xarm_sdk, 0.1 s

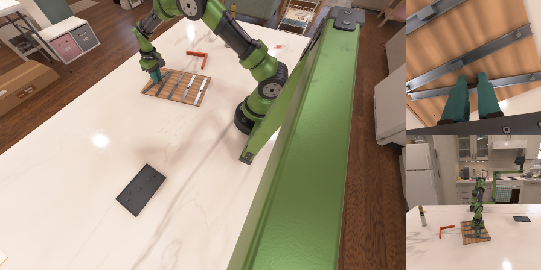R 517 10 26, 0 0 -100, 7 100 0, 17. Camera 12 442 530, 24 -44 -87, -88 -48 0
arm.set_servo_cartesian([516.6, 9.9, 25.8, 180.0, 0.2, 176.0])
arm.set_gripper_position(152)

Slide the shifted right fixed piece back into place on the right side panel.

arm.set_servo_cartesian([522.9, 8.7, 26.3, 180.0, 0.2, 180.6])
arm.set_gripper_position(0)
